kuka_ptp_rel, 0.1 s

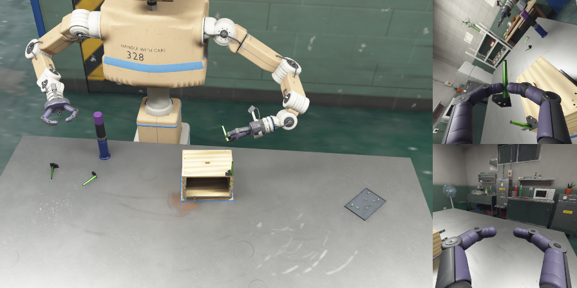R joints -26 52 -2 133 5 -7 133, 418 -278 313, 90 43 0, 43 -90 -1, 26, tips 0 -21 130, 0 21 131. L joints 19 62 -14 83 -66 48 61, 390 309 267, 27 -94 -20, -61 -1 -79, 3, tips 0 11 130, 0 -9 131. Torso joints 544. Base. Camera 1726 316 1416, -75 -2 -66, -5 100 3

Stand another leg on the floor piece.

R: GRIP(25.7)
L: PTP_REL {A1 -1.35, A2 -1.71, A3 1.15, A4 -1.01, A5 -0.06, A6 -0.52, A7 3.85}
L: GRIP(0.0)
